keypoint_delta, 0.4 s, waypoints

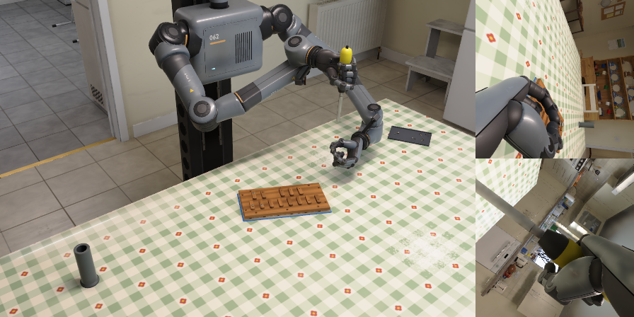R 300 576 1260, 13 6 -99, 99 2 13, 0, tips 38 58 105, 24 36 71, 6 36 70, -12 32 64. L 280 842 1315, -93 -25 -26, -11 -50 86, 0, tips 18 -41 107, 24 -52 108, 6 -44 68, -13 -41 61. Base. Camera 950, -1 55 84, 100 2 0

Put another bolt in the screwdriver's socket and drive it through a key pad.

R500549489440523507440521497t499504498i500507485m501510487r500511490 L500500501499497504500502496t501498499i500503498m500500499r500500500
